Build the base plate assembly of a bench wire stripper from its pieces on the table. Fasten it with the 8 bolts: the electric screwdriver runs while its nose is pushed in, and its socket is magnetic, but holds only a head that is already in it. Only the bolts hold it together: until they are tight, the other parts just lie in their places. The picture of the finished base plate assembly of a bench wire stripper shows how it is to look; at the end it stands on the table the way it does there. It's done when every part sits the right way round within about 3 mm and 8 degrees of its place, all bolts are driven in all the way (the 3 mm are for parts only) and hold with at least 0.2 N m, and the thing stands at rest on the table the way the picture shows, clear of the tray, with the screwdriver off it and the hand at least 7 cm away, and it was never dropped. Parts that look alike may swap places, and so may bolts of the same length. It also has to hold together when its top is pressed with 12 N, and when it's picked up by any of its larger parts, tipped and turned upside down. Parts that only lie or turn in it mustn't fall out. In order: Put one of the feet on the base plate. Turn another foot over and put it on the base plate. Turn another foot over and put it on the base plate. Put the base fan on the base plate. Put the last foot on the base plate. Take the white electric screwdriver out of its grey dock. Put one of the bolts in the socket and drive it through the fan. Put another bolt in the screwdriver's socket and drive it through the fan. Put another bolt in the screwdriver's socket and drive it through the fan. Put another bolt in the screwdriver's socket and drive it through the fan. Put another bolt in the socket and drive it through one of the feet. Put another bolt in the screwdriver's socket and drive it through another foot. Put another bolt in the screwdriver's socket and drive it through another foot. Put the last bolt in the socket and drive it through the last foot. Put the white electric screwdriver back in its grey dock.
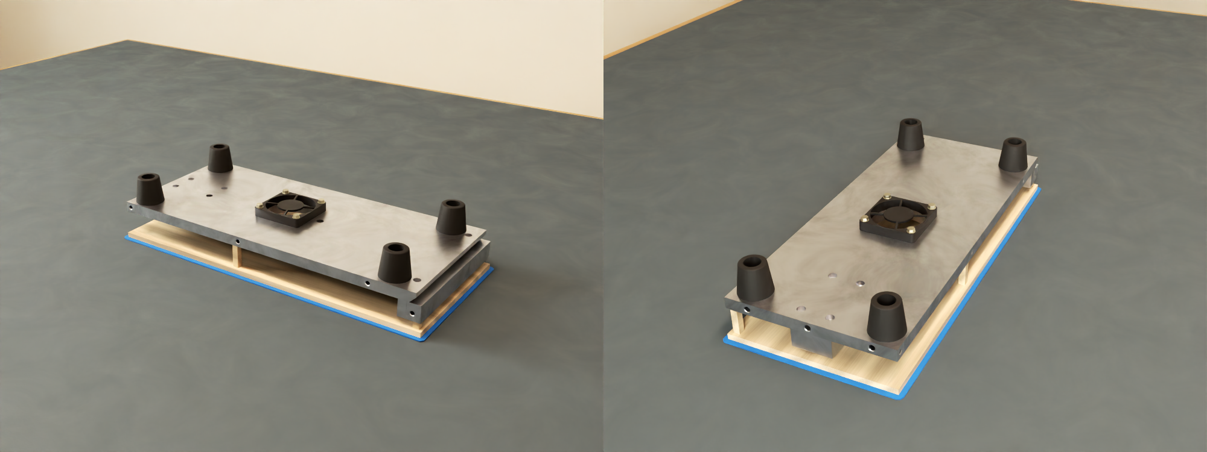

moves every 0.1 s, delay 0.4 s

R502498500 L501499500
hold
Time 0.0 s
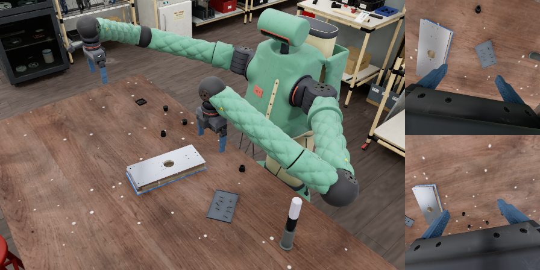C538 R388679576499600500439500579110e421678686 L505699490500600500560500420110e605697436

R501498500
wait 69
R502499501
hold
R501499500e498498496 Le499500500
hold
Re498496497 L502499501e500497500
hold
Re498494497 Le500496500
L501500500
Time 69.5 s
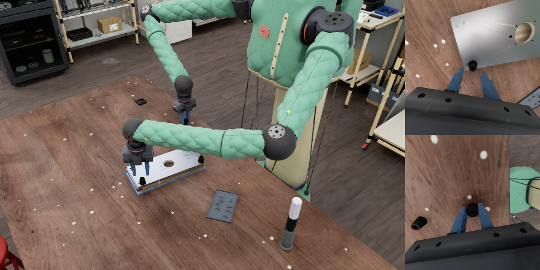C538 R475762608500600501579500561026e431660716 L437743494500600500600500505040e558671461

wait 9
L502498500500499501504
R501495499 L503496502503498502500e500501500
R502490499e497495496 L506493505507497504500
R502481499500501500500 L511488510514494509500
R502474496499502499500 L516485515520491513500
R501472488495507496500 L519480518525489516500
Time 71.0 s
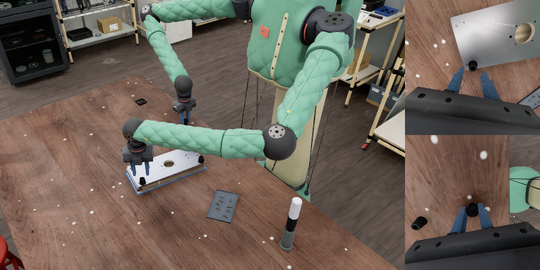C538 R475762608500600501579500561026e431660716 L437743494499600500600501506040e559671460

R498472478491513491500 L521476521530488517500
R496474465487519486500 L523475520532488516500e557535496
R494476453484523481500 L523476520534489516500
R493478449483525478500 L523476519534490515500
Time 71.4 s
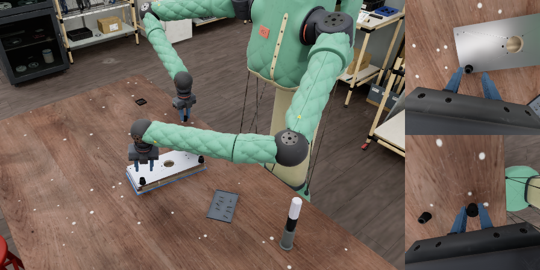C538 R475755607500600500580500560026e430657717 L440739498487598517598510515044e570675456

R492478447484526475500e500506496 L524475519535491514500
R492476447485525472500 L524470518536493513500
R492474447486524470500 L524469516536494512500
R492475448488522469500 L523473515533496511500
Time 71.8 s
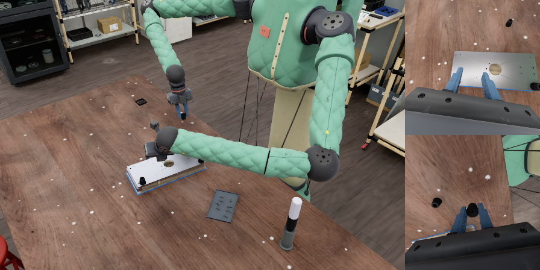C538 R474744593517597481592492539026e431655720 L449728507460575552590521539044e595689453

R491474446489520467500 L522475514530498510500
R493474446491518465500 L516482510522499507500
R495473447492516464500 L510488506514499505500e505524517
R494472449493513462500 L505493503507500503500
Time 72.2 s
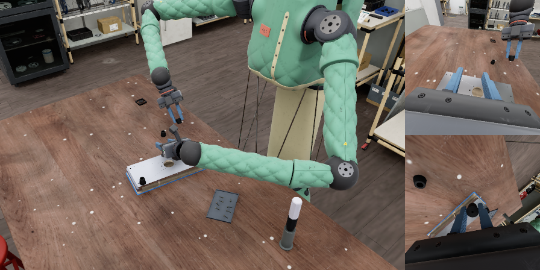C538 R470734571540578452591459509026e431658719 L459717515443534575581512557044e616706460

R492471451493510462500
R492471457494507465500
R494476463495505469500
R497483474496503478500
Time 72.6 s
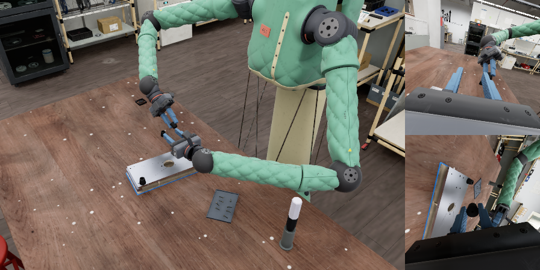C538 R466723548556546431560420496026e432671710 L465709519439503579579501561044e625720470

R499490484497501486500
R500495493499500493500e503510487
R501498498 L501499500
hold
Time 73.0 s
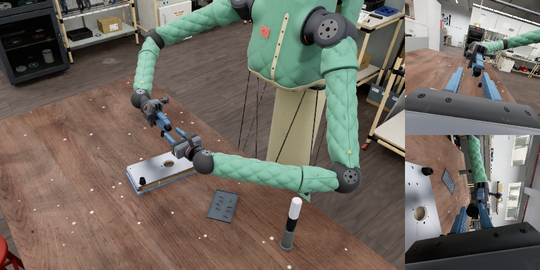C538 R462712530562510422513401498026e436690698 L466709519439500579579500561044e626721471

hold
hold
hold
hold
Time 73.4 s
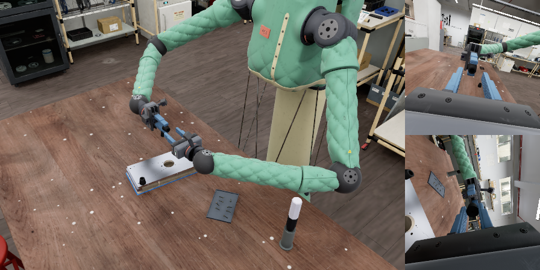C538 R461709525562500422500400500026e438695694 L466709520439500579579500561044e626721471

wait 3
L501498501
L499499503
L497499506
L494499511
L491500514
L491500514
L492500513
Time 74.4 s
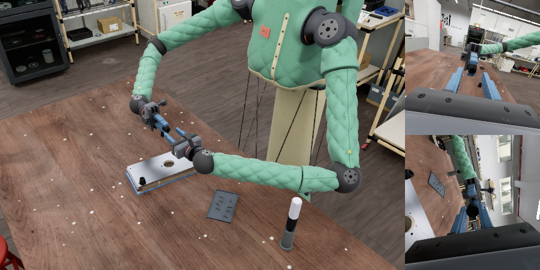C538 R461710525562500422500400500026e438695694 L466709520439500579579500561044e625721471

L495499510
L497499506
hold
hold
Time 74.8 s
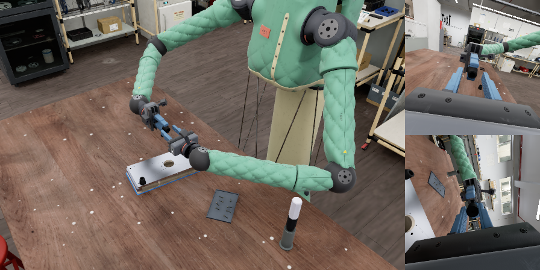C538 R461710525562500422500400500026e438695694 L462709525439500579579500561044e621722472

L501498500500500500495
hold
L501499500
hold
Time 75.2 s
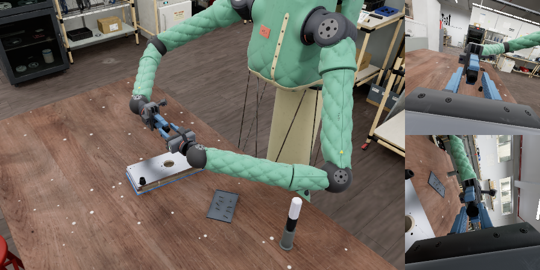C538 R461710525562500422500400500026e438695694 L460710528439500579579500561044e619723473

L502499500500500501495
hold
L501498500500500500495
hold
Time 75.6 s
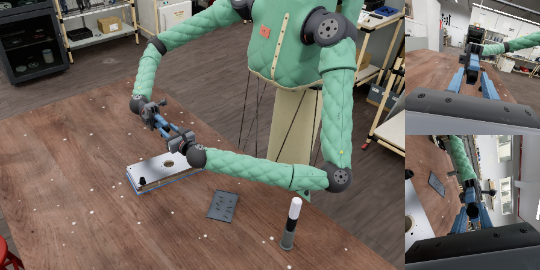C538 R461710525562500422500400500026e438695694 L460710528439500579579500561039e619723473

L501498500500500500495
hold
L502499501500500500495
hold
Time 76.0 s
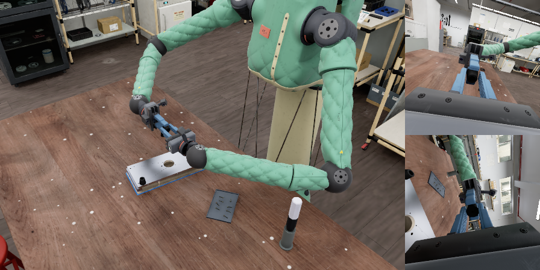C538 R461710525562500422500400500026e438695694 L460710528439500579579501561029e619723473

L501499501500500500495
hold
hold
hold
hold
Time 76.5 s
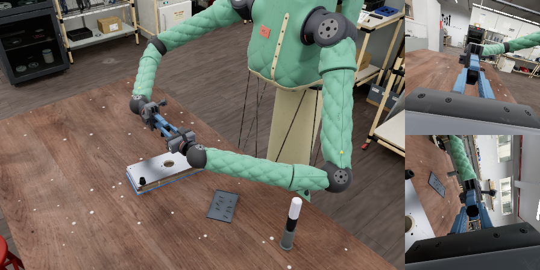C538 R461710525563500422500400500026e438695694 L460710528439500579579500561025e619723473

hold
R501498500499500500518
hold
L502499500
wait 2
L501498500
hold
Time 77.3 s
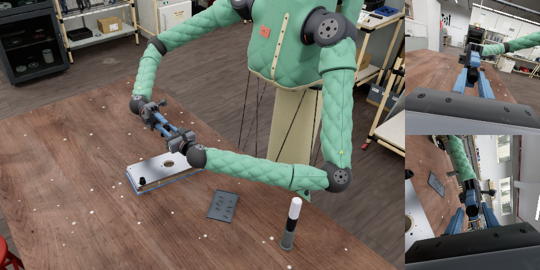C538 R461710525563499422500400501044e438696694 L460710528439500579579500561025e619723473

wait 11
R499499504501501500500 L502498499
R495499509 L504498497499500501500
R490498515 L506498493
R486498520 L508500491497500501500
R483499525500500501500 L510503493492500502500
R482501529502500502500 L510506499485501504500
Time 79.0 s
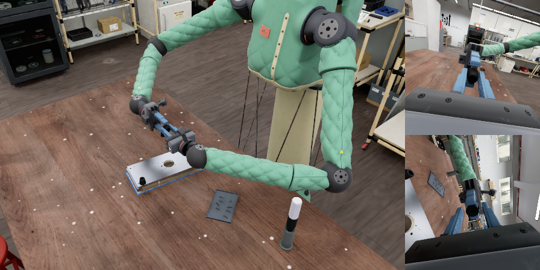C538 R461710526562500422500400500044e438695695 L460710528439500579579500561025e619723473

R480504536505500504500 L510511506476503507500
R480508541507500506524 L511514511468505510500
R481512545511500509500 L511517515464507511500
R484514547514499511500 L511518516463510510500
